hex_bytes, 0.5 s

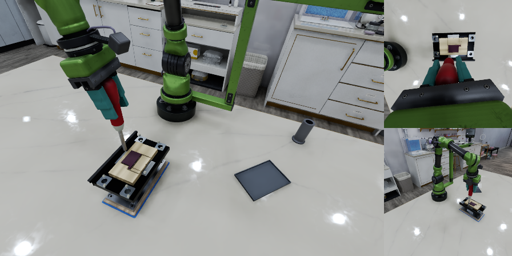R -155 254 341, 24 97 -5, -22 1 -98, 38. Camera 500, 4 67 74, 100 -6 0

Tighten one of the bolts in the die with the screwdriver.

7EB7FC831800800800FEE
